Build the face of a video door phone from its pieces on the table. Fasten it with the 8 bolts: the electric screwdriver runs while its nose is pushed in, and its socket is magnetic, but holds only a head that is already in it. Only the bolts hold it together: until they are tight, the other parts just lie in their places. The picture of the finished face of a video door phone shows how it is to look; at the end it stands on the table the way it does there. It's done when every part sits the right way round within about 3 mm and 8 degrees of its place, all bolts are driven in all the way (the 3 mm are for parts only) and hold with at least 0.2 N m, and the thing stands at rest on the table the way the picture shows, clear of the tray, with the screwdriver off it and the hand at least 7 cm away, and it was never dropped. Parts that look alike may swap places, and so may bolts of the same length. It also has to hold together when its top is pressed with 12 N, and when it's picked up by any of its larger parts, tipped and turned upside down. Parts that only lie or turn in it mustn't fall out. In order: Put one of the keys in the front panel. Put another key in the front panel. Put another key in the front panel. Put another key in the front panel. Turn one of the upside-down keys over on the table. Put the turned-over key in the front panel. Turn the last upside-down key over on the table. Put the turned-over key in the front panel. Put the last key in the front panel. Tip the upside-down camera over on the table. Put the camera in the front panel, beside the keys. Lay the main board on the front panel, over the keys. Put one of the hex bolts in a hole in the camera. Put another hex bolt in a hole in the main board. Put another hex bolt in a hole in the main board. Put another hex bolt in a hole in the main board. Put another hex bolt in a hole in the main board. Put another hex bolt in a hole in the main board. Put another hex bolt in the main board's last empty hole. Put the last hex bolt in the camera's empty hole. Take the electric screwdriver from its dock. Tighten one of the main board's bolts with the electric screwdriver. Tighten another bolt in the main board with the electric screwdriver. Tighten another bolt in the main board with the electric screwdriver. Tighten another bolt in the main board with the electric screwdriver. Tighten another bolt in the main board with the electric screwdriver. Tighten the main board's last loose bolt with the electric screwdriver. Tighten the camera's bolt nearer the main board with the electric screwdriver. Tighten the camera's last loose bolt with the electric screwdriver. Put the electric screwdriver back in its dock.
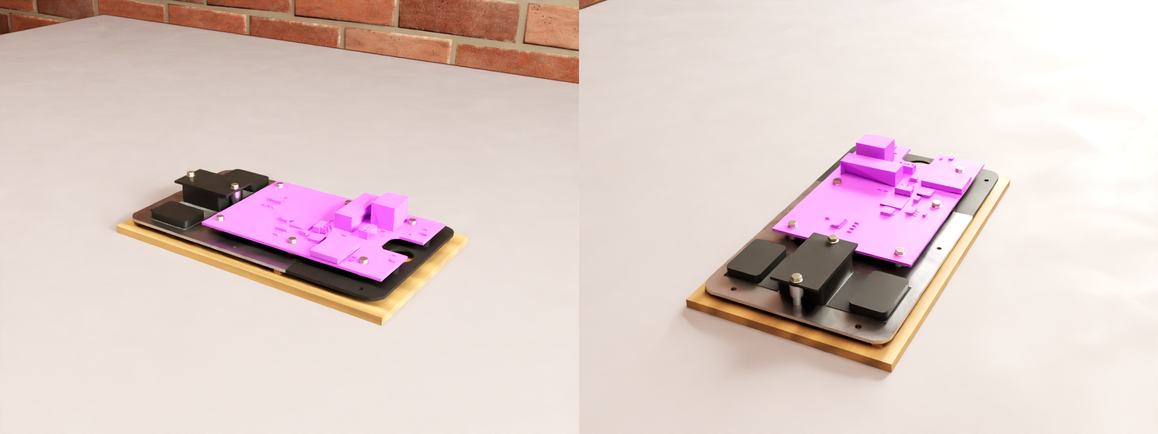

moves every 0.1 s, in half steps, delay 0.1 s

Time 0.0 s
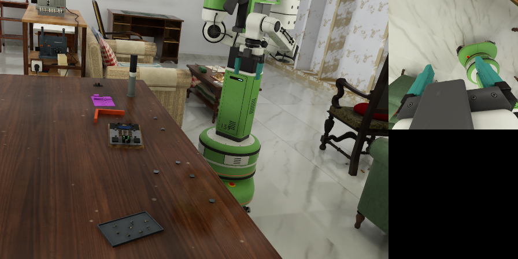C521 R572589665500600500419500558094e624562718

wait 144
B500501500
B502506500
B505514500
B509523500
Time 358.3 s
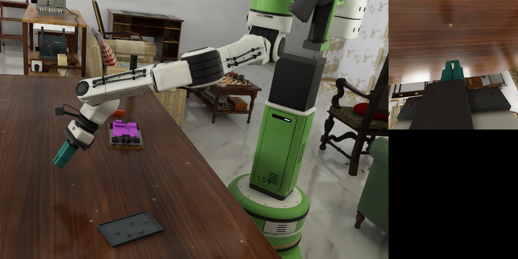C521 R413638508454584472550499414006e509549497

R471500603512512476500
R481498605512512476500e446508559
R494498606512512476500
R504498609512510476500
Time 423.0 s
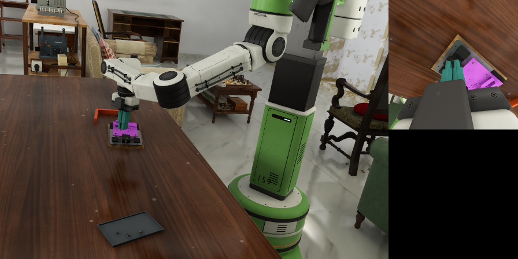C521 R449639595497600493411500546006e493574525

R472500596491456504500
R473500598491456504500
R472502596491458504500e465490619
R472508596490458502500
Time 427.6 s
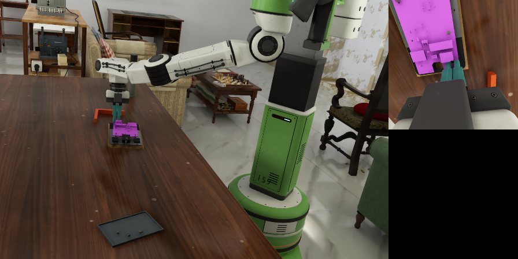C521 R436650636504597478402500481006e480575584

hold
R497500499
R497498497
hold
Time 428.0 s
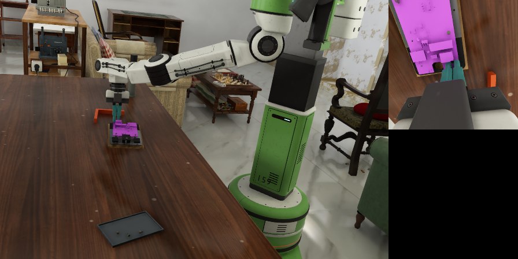C521 R436650636505597478402500481006e480574584

hold
R500500500
hold
hold
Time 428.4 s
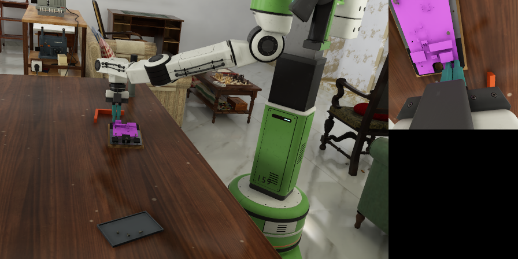C521 R435650636504597478402500481006e480574584

hold
hold
hold
hold
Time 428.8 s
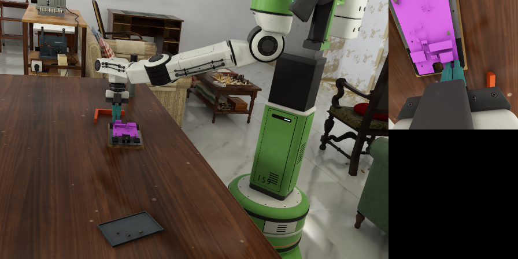C521 R435650636504597478402500481006e480574584

hold
hold
hold
hold
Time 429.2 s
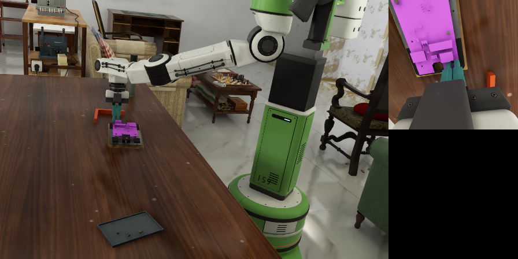C521 R435650636504597478402500481006e480574584

hold
hold
hold
hold
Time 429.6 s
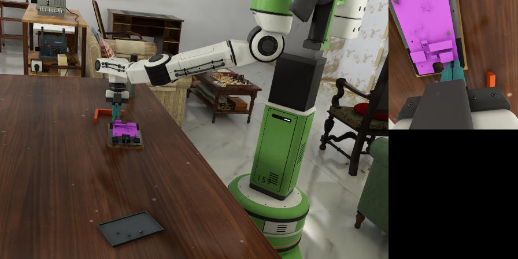C521 R435650636504597478402500481006e480574584

hold
hold
hold
hold
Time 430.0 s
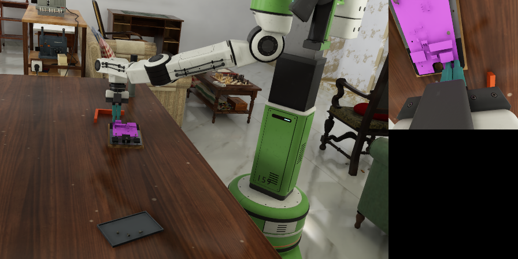C521 R435650636504597478402500481006e480574584

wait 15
R500498500
hold
R500498500500500500514
R500498500500500500504
hold
hold
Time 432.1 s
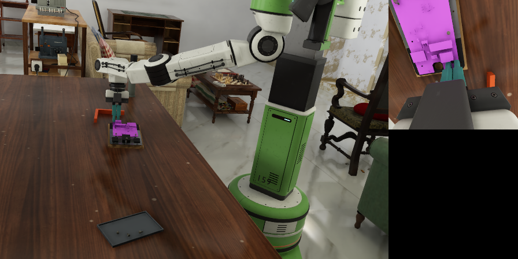C521 R435650636504597478402500481008e480574584

hold
hold
hold
R500498500
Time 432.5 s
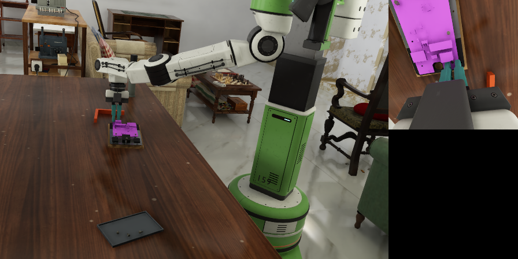C521 R435650636504597478402500481010e480574584

R500494500
R500486500
R502478499e492486490
R505470487500502500500
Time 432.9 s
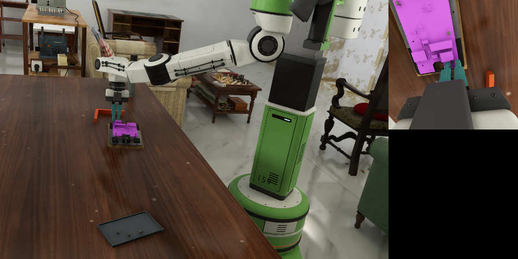C521 R435649636504597478402500481010e480574583

R509466470502506499522
R514466445503508501500
R521470424503512501500
R526480407502514499500
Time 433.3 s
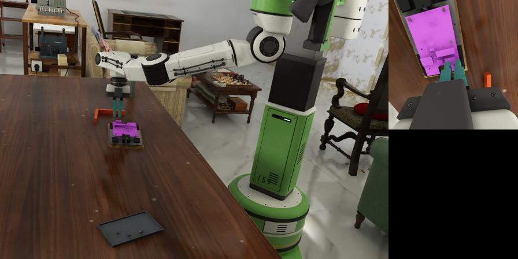C521 R437642630503598479401500485010e478572572

R528488400504516498500e519508384
R529494397504516498500
R530498395504516498500
R531502396504514498500e542506392
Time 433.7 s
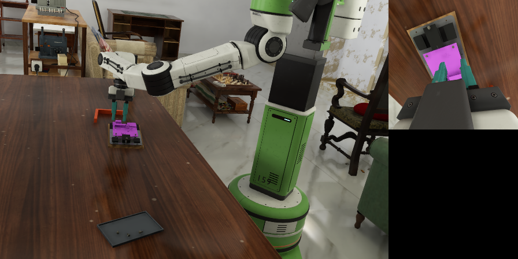C521 R443638609500598481400499496032e482574548

R530500395504514498500
R530500395502516499500
R531500396502516499500e557496407
R529498397504516498500
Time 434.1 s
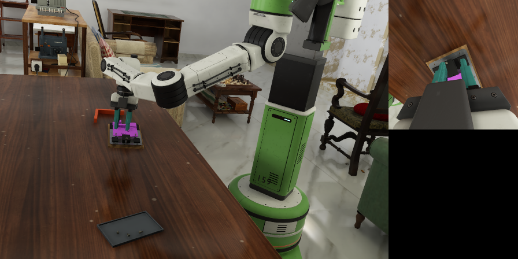C521 R450639587498599484400499508032e493575525

R526498396504516498500
R528500395504516498500e570486419
R529500397504516498500
R529500397504514498500
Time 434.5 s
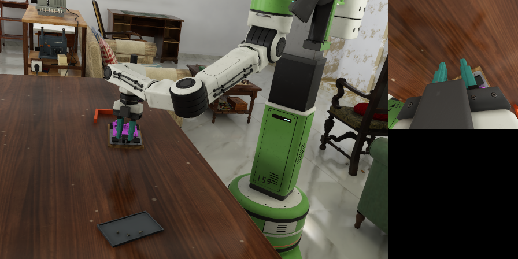C521 R455639568497599487402499518032e507574507

R529502397503514497500e579482439
R526500396503516497500
R526498396504516498500
R528500395504516498500e581480456
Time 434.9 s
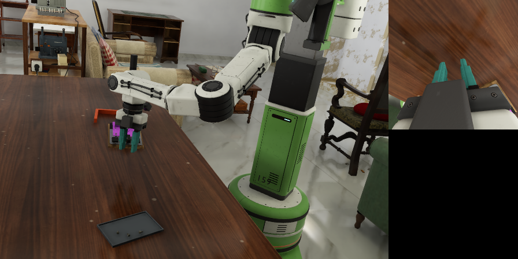C521 R462639543497599490405500531032e524570494

R530498395502516499500
R530498395502516499500
R529500397504516498500e569480474
R528500395503516497500
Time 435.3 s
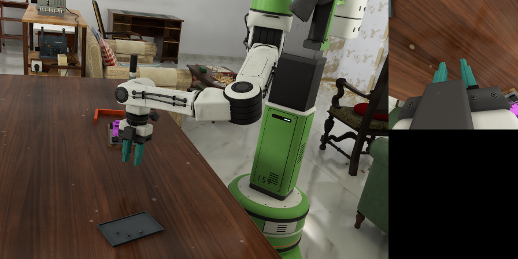C521 R469639521496600493409499542032e542566485

R529498397504514498500
R529498397504514498500
R528500395503516497500e544484491
R526502396501516497500
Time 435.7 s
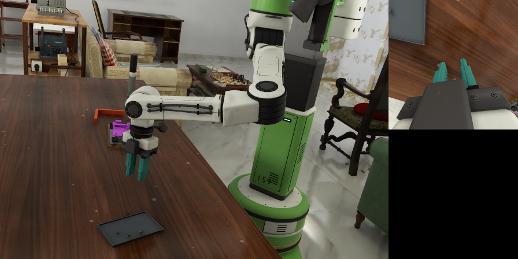C521 R475639498497600496415499552032e555563482

R529504397502516499500
R528514400504516498500
R528526404503514497500e513504501
R522536417501512497500
